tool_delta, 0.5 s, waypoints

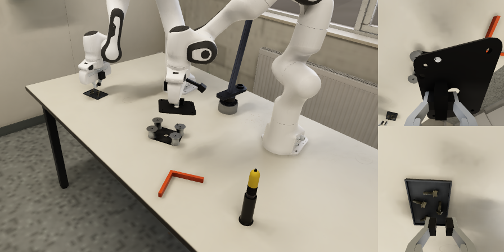R -469 767 1623, 1 100 0, 52 0 86, 14. L -20 592 1133, 0 100 -1, -15 -1 -99, 16. Camera 818, 2 53 85, 100 -4 0

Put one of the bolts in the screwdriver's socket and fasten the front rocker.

R500499500500500500500 L452416555501499533484
